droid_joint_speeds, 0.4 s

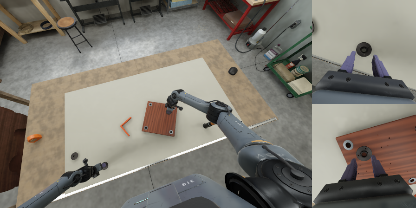R joints 41 24 -72 51 -55 -29 42, 468 -229 87, 0 -1 -100, -86 51 0, 44. L joints 26 67 -99 87 -19 -18 -66, 183 454 66, 0 0 -100, 24 -97 0, 50. Torso joints 676. Base. Camera 213 -17 1023, 35 -11 -93, -30 -95 0

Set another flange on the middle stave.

[0.00, 0.00, 0.00, 0.01, -0.01, 0.00, 0.01, 0.53, 0.00, -0.24, -0.12, -0.35, 0.11, 0.13, 0.02, 0.46, -0.002, 0.000, 0.000, 0.000]
